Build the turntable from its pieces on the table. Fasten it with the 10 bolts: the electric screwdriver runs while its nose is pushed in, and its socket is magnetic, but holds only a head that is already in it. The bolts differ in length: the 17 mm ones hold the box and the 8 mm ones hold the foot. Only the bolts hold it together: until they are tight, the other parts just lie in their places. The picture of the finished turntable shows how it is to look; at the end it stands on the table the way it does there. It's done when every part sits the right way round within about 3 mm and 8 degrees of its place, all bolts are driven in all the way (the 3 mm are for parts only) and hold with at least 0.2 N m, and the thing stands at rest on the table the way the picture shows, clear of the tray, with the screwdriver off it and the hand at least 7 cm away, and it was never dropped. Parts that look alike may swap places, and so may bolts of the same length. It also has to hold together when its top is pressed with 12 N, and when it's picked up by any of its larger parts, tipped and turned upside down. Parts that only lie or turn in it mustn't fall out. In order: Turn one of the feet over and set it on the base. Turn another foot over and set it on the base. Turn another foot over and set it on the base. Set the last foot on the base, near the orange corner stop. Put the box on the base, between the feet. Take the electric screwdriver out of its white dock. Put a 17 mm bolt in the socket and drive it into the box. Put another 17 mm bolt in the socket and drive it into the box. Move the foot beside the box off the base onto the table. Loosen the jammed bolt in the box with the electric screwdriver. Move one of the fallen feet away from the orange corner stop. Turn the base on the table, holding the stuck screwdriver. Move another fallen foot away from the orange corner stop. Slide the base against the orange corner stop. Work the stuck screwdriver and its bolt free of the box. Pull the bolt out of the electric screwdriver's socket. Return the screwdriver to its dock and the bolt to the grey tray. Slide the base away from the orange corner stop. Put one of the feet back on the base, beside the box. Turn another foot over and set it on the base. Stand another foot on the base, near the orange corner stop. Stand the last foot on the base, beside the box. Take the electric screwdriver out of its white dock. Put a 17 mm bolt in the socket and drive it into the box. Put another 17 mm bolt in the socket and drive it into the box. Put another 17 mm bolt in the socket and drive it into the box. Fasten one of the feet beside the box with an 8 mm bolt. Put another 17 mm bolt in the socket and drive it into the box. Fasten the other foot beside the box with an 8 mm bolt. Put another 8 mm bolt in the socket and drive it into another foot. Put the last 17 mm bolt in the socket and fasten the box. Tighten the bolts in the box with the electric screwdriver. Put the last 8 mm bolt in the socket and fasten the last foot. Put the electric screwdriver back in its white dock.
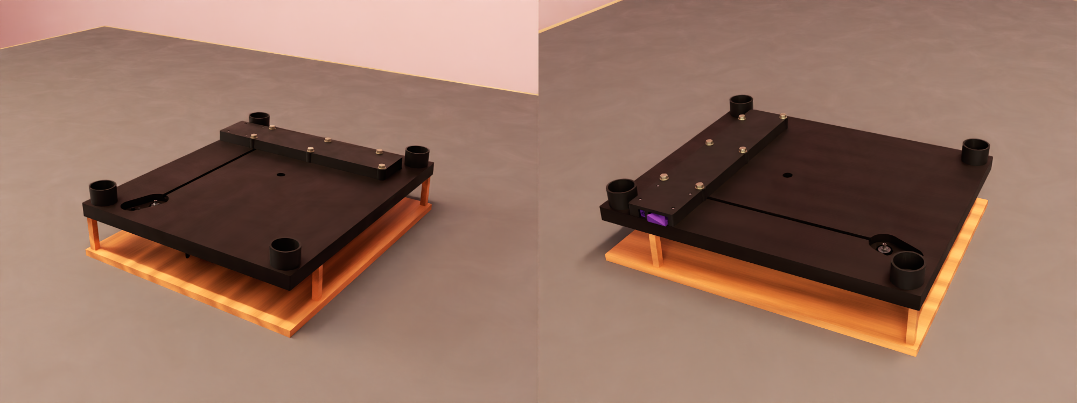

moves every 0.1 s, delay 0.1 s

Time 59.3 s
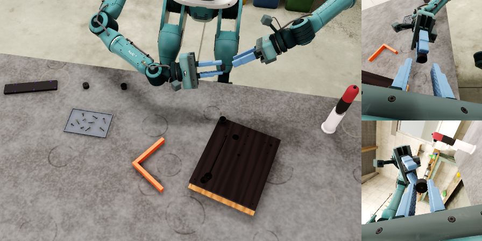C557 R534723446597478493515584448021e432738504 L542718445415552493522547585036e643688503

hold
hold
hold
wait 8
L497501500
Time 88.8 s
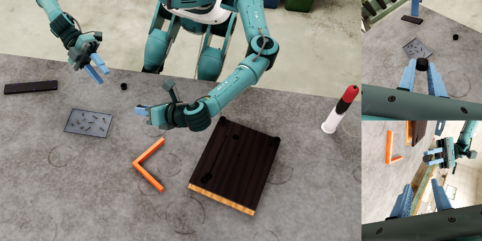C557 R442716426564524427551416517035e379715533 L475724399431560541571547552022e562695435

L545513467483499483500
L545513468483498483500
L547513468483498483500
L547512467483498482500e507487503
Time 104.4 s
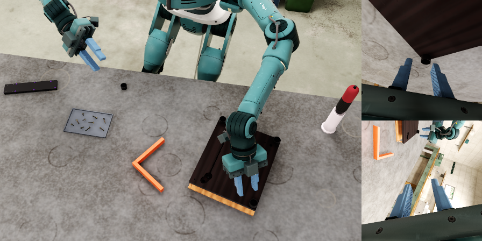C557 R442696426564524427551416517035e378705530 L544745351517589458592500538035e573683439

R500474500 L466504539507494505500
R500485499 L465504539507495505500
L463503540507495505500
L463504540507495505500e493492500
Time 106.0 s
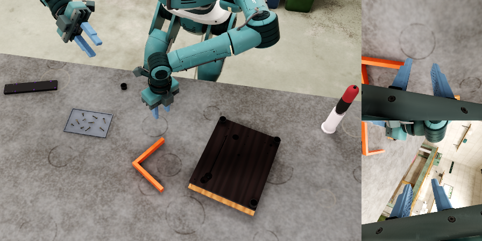C557 R442686426564524427551416517035e379702528 L480750421498600499576502565035e554678438

L464502540507495505500
L464503541507495505500
L464503541506495505500
L463502540506495505500
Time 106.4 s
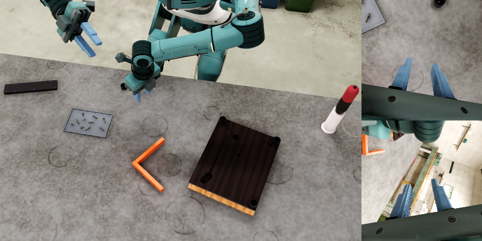C557 R442686426564524427551416517035e379702528 L464751439491599508570501572035e543679439

L464502538506495505500e474503504
L470508532505496505500
L477517525504497504500
L487522515503499502500
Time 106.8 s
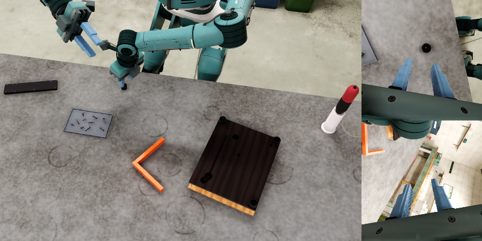C557 R442686426564524427551416517035e379702528 L450753454483597515565499576035e533682440

L495522505
L499515501
L500506500
hold
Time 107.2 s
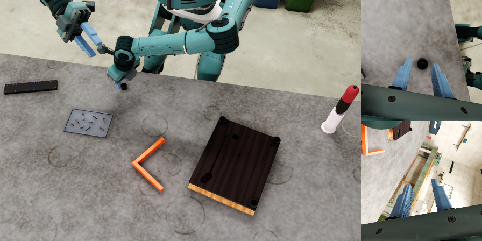C557 R442686426564524427551416517035e379702528 L447761457482597517564498577035e531686440

hold
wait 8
L501502500
L501508500
L501514500501499501500
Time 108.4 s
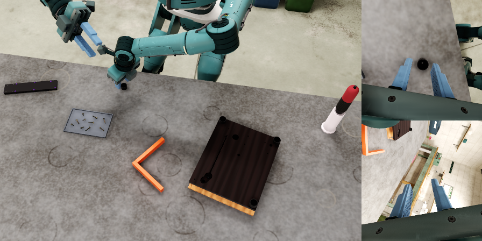C557 R442686426564524427551416517035e379702528 L448762457482597517564499576035e531687440

L502513501
L502509500
hold
hold
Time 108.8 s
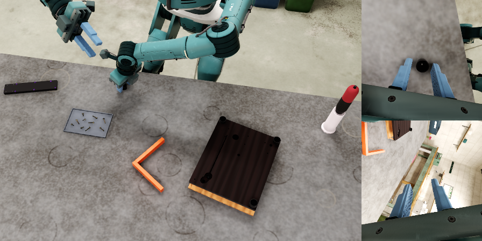C557 R442686426564524427551416517035e379702528 L448767457481597517564498577035e531689439

L500500500500500500474
hold
hold
hold
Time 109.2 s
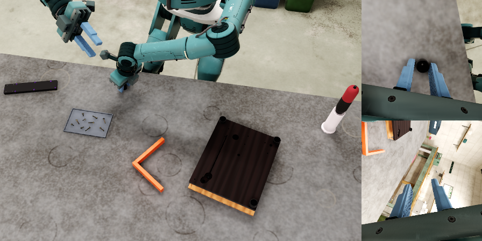C557 R442686426564524427551416517035e379702528 L448767457481597517564499577023e531689439

hold
hold
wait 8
L500492500
L501481500e503487501
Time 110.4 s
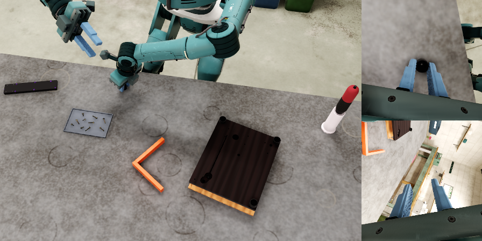C557 R442686426564524427551416517035e379702528 L448766457481597517564498577022e531689439

L505475492500494500500
L512475482500486500500
L520481470500479500500
L525488462500473500500
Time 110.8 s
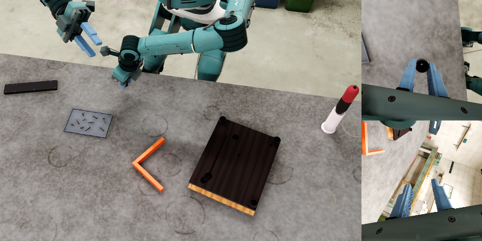C557 R442686426564524427551416517035e379701528 L453755449478597513548499588022e539681438

L527492457500469500500
L527493456500468500500e527488501
L528494455500468500500
L529494454500468500500
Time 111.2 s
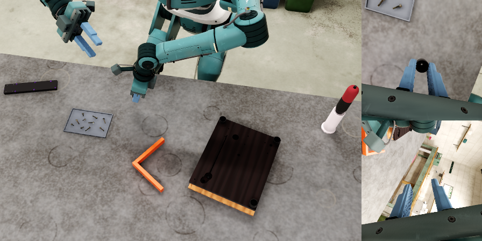C557 R442686426564524427551416517035e379702528 L466752429474597502501499600022e552677438

L529495454500468500500
L529495453500468499500
L529494454500469499500
L530493455500469500500e510493503
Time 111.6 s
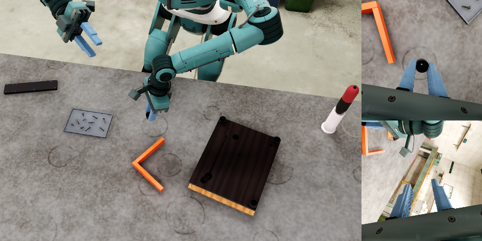C557 R442686426564524427551416517035e379702528 L479750408477597490454498589022e560675439

L530493455499468500500
L530494454499468499500
L530495455500469499500
L530495456500469500500e501509497
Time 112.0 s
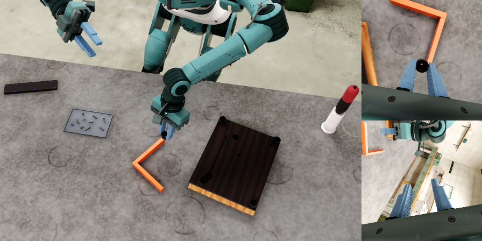C557 R442686426564524427551416517035e379702528 L493747388485597481418499557022e562674440

L531494457499468500500
L532494457499468499500
L529494460500470499500
L525496464500473500500
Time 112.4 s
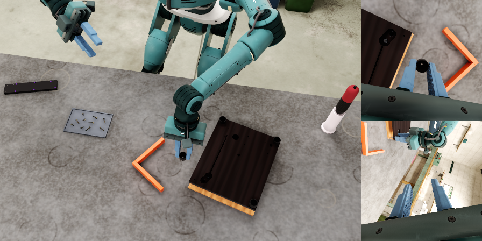C557 R442686426564524427551416517035e379701528 L506745371495597476402499518022e560677438

L519503472499479500500
L512512482499487500500e490518496
L506518491499494499500
L502520496
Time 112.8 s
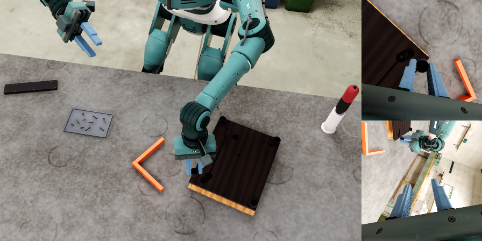C557 R442687426564524427551416517035e379702528 L513748361502597476400499491022e554683437

L499513498500500500500
hold
hold
L499500501
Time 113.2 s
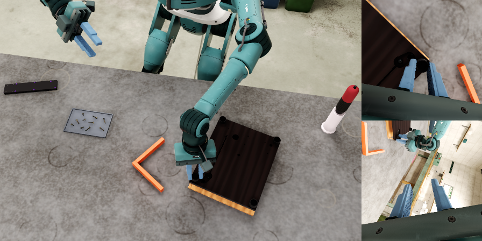C557 R442686426564524427551416517035e379702528 L514752360502597475401500490022e552686436

hold
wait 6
L500503500
L500505500
L500506500
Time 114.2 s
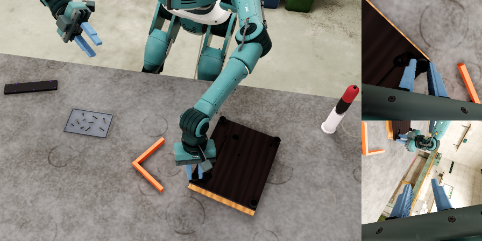C557 R442686426564524427551416517035e379702528 L513753360502597475400500490022e552687436

L500505500
L500503500
hold
hold
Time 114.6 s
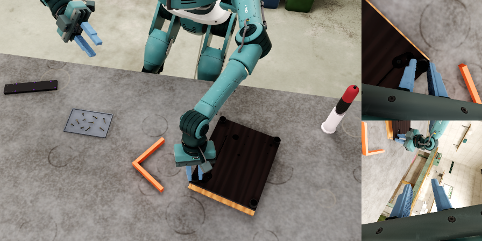C557 R442686426564524427551416517035e379702528 L513754360502597475400500490021e552687436

hold
hold
R500500500
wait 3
L500502501500500500515
L500502501500500500508
hold
hold
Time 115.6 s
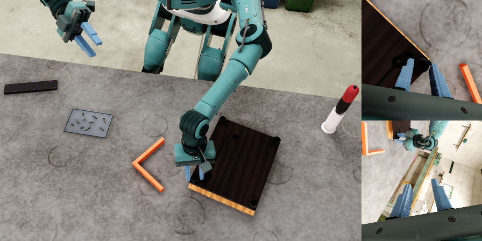C557 R442686426564524427551416517035e379702528 L513755361502597475400500490029e553687436

hold
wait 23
R496504501502501500519 L500495500
R487511504506504501500 L500485500
R476519507511508502500 L501477501
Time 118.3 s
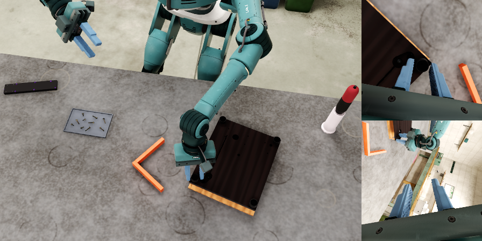C557 R440689427562527427552415512046e378701530 L513752361502597475400500490029e553686436

R467527510516511503500 L501476501
R461533512519513503500 L501482500
R459534513520514503500e494490519 L500492500
R458534514521514503500 L500498500
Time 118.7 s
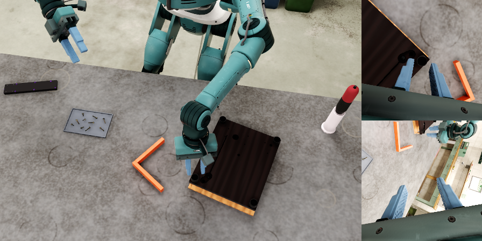C557 R424702433547549427554419480054e375698538 L514744361502597475400500490029e553682437

R457535514521514504500
R456536513520514504500
R457534514520514503500
R459533515520514503500
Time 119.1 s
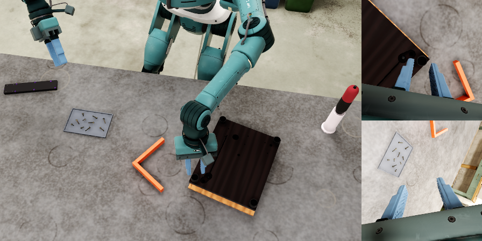C557 R407715438531570436551431449054e374697542 L514744361502597475400500490029e553682437

R458533515521514504500
R458533516521514504500
R459534517520514504500
R461535518520514503500
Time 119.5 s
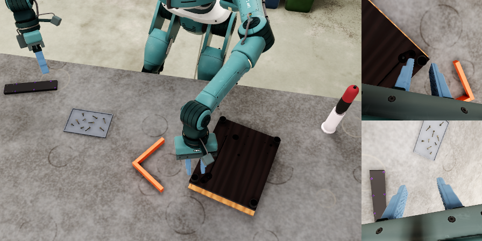C557 R387731447514590459538457418054e375696541 L514744361502597475400500490029e553682437

R461535518520514503500e504498488
R461533517520514504500
R462531515519513504500
R469531513516511503500
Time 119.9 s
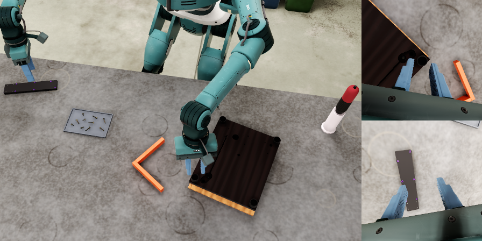C557 R370745454504599485521485403054e377696534 L514744361502597475400500490029e553683437

R477532510512508502500
R486528505507505502500
R494524502
R499517500
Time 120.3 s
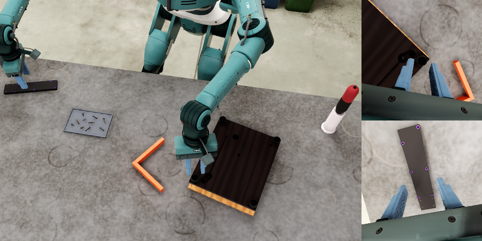C557 R363758457501600498512498401054e378700530 L514744361502597475400500490029e553683437

R500508500500500500500
hold
hold
hold
hold
R500500500
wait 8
R500506500
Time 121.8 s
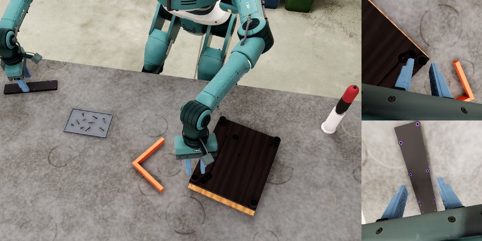C557 R363760457501600498512498401054e378701530 L514744361502597475400500490029e553683437

R501514501
R501516501
R500513501
R500508501
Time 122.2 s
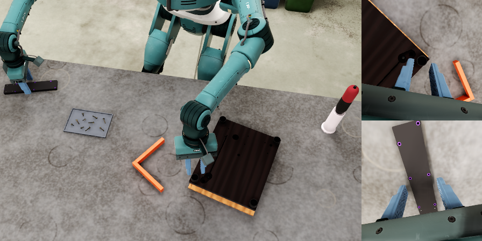C557 R364765457501600498512498401054e378704530 L514744361502597475400500490029e553683437

hold
hold
R500500500500500500466
hold
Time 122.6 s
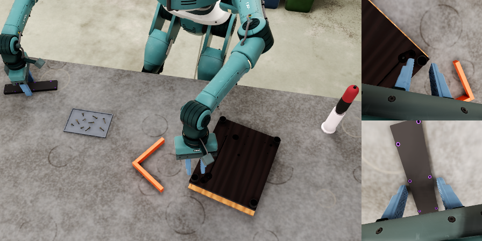C557 R364766458501600498512498401054e378704530 L514744361502597475400500490029e553683437

hold
hold
hold
hold
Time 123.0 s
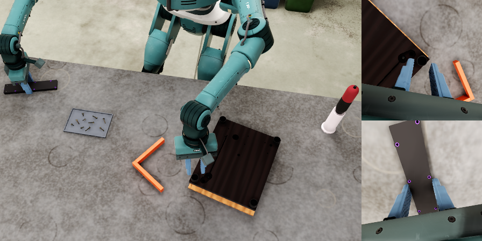C557 R364766458501600498512498401039e378704530 L514744361502597475400500490029e553683437

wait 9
R500493500 L500495500
R500482500 L500485500
R500475500 L499472500
R501476500 L499461499
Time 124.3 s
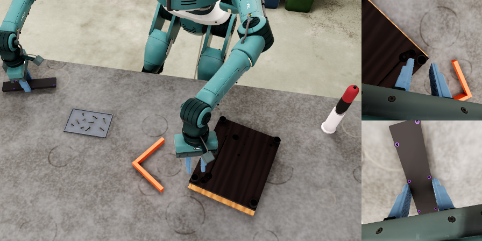C557 R364761457501600498512498401039e378703530 L514740361502597475400500490029e553682437

R501482500 L499455499
L500454499
L500460500
L500470501
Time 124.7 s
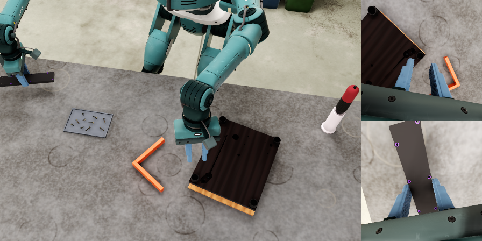C557 R364755458501600498512498401039e378700530 L513720360502597475400499490029e549676439

L500483500
hold
hold
hold
